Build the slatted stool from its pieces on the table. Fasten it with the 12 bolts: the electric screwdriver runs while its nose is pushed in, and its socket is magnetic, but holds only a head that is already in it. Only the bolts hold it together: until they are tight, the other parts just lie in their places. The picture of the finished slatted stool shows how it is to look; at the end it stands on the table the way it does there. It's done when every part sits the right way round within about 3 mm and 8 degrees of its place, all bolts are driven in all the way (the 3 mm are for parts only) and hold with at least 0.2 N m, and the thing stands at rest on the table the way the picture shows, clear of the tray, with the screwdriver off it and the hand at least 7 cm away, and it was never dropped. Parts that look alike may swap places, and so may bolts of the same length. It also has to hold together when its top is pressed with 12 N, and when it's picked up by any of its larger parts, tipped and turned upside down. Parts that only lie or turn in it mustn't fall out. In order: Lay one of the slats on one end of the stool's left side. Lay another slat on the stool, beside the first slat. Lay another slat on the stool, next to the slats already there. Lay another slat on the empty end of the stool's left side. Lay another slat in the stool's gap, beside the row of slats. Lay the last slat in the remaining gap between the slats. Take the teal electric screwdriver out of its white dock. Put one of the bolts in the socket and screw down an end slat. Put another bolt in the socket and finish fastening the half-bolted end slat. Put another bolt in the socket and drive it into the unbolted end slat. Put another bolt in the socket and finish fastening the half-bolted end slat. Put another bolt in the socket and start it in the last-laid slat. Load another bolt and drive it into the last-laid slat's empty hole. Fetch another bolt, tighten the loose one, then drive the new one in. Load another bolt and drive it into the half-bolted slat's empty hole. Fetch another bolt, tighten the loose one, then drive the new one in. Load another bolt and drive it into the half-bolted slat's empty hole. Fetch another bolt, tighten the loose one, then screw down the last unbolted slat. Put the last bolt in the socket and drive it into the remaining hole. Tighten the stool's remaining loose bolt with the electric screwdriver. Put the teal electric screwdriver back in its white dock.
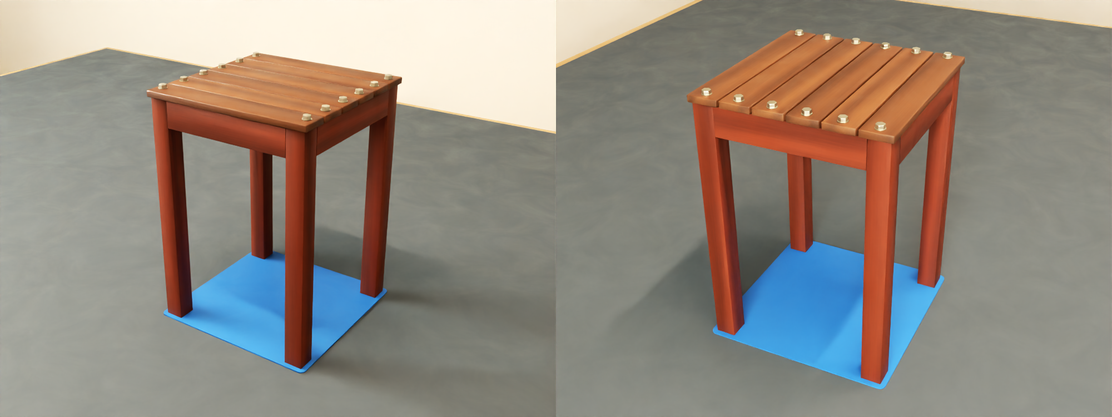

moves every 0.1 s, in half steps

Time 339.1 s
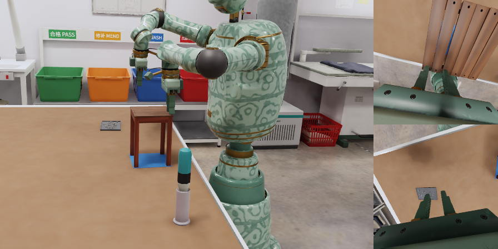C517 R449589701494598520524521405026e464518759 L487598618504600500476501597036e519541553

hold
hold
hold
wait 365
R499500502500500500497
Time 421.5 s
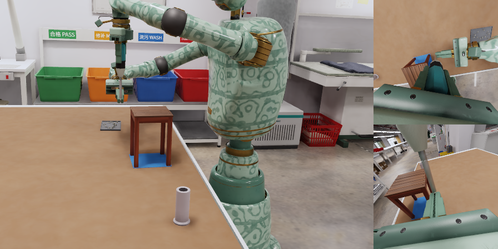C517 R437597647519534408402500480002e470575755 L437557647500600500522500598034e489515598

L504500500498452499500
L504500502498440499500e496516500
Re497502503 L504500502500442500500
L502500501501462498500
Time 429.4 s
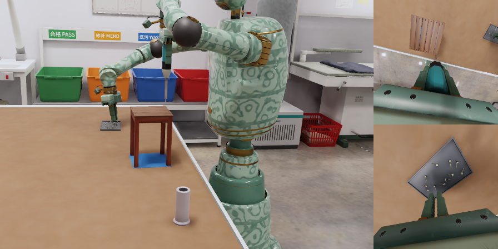C517 R418639722516599495534499594007e464555762 L481555642501600500478500597034e500521574

hold
hold
hold
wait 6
L502500501
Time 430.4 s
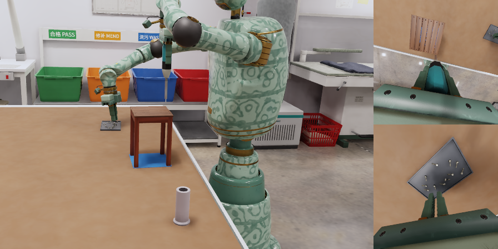C517 R418639722516599495534499594007e464555762 L481555642501600500478500597034e500521574

L501506498
L499514497
L498518499
L497516501
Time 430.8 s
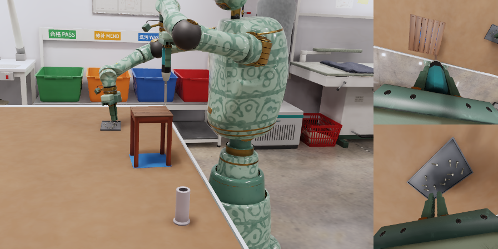C517 R418639722516599495534499594007e464555762 L481559641501600500478500597034e499523574

hold
hold
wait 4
L503498499
hold
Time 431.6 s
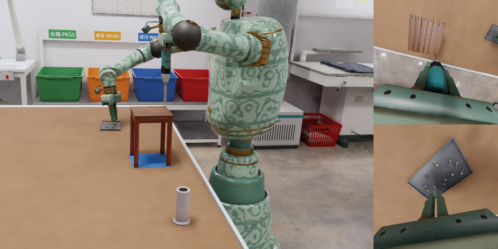C517 R418639722516599495534499594007e464555762 L481559641501600500478500597034e499524574

hold
L500500500
hold
L500500500
hold
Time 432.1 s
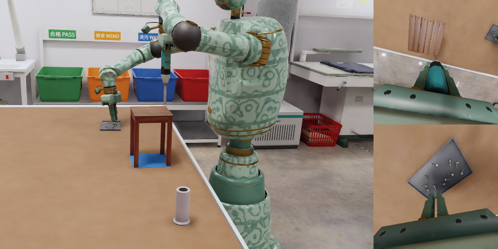C517 R418639722516599495534499594007e464555762 L481560641501600500478500597034e499524574

L503498499
L504496500
L504496502
hold
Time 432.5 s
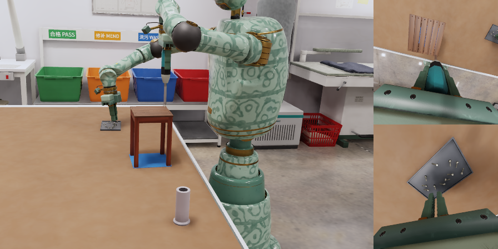C517 R418639722516599495534499594007e464555762 L481560641501600500478500597034e499525574

L502498501
L500500500
hold
L502500501
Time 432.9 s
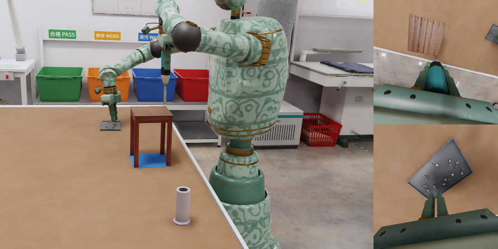C517 R418639722516599495534499594007e464555762 L481561641501600500478500597034e499525574

L502498501
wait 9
L503498499
L503500499
L502502501
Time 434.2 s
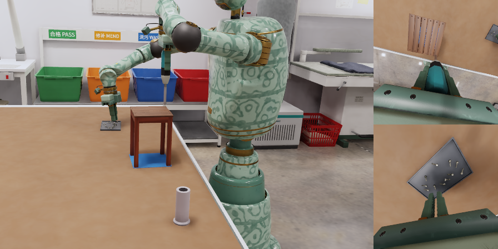C517 R418639722516599495534499594007e464555762 L481561641501600500478500597034e499525573

L500502500
hold
L503500499
L503498499
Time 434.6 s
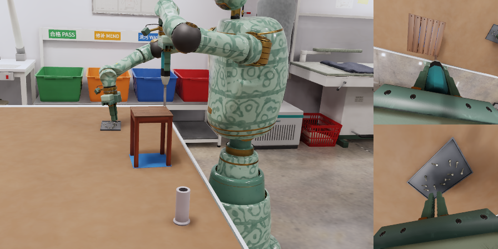C517 R418639722516599495534499594007e464555762 L481562641501600500478500597034e499526573

hold
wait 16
R502500501 L502500501
R502502501 L500504500
R502504501 L500506500
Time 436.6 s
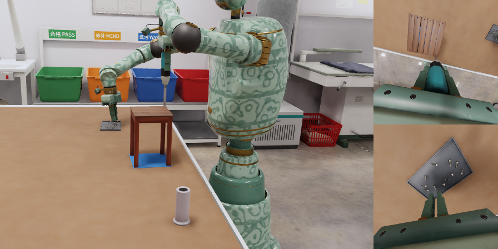C517 R419639722516599495534499594007e464555762 L481562641501600500478500597034e499526573

R500506500 L502508501
R500508500 L503508499
R501510498
R501510498
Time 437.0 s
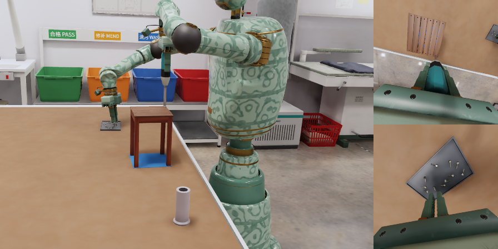C517 R419641722516599495534499594007e464556762 L481562641500600500477500597034e499526573

R501510498498498499500
R503510499
R503510499 L500506500
R503510499
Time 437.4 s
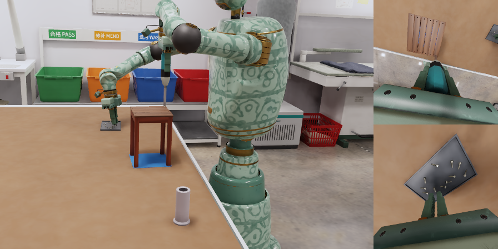C517 R419643722516599494533500594007e464557761 L481563641501600500477500597034e499526573

R503510499 L503506499
R503510499 L503506499
R503508499
R502508501 L500506500
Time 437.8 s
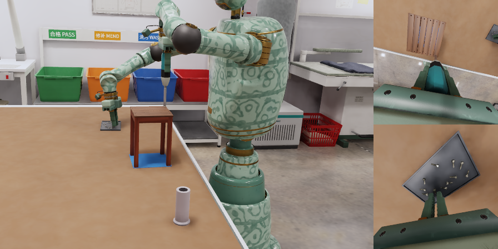C517 R419645721516599494533500594007e465559760 L481563641500600500477500597034e499526573

R500508500
R500508500 L500506500
R501504498
R501502498
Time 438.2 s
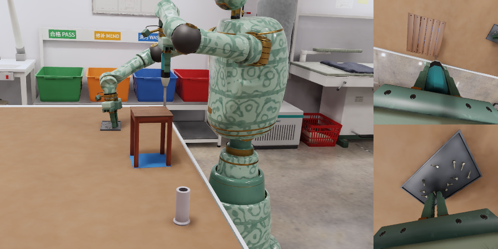C517 R419647722516599494533500594007e465560760 L481563641501600500477500597034e499526573

hold
hold
R502500501500500500493
hold
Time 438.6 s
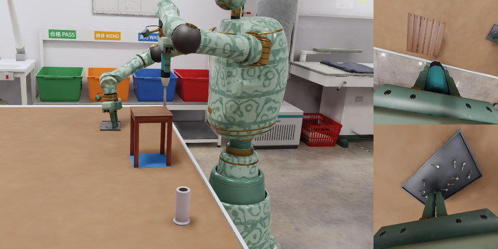C517 R419647721516599494533500594002e465560759 L481563641501600500477500597034e499526573

hold
L503506499
hold
hold
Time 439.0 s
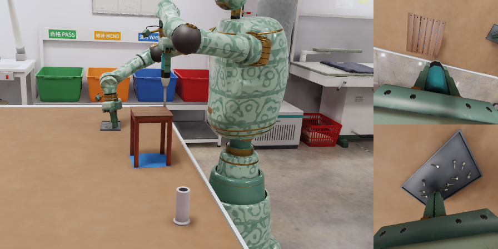C517 R419647721516599494533500594002e465560760 L481563641500600500477500597034e499527573

L500506500
hold
hold
hold
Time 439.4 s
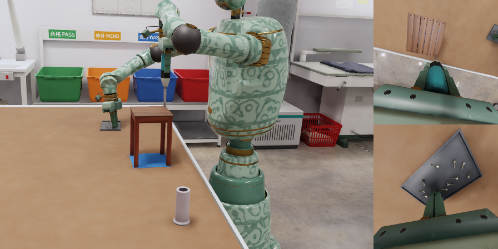C517 R419647721516599494533500594002e465560760 L481563641501600500477500597034e499527573

hold
hold
hold
hold
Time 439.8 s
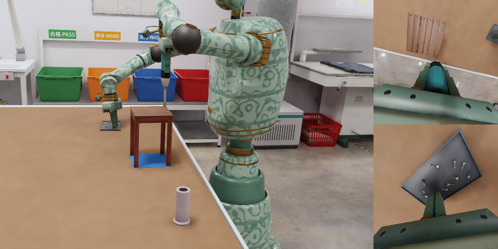C517 R419647721516599494533500594002e465560760 L481563641501600500477500597034e499527573

hold
hold
hold
hold
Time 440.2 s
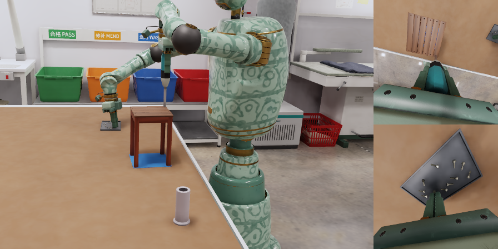C517 R419647722516599494533500594002e465560760 L481563641501600500477500597034e499527573

hold
hold
hold
hold
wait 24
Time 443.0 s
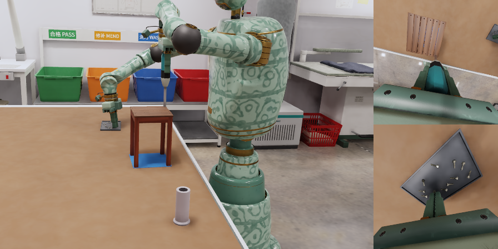C517 R419647722516599494533500594002e465560760 L481563641501600500477500597034e499527573

hold
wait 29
R500496500
R498488499
R498474499 L500502500
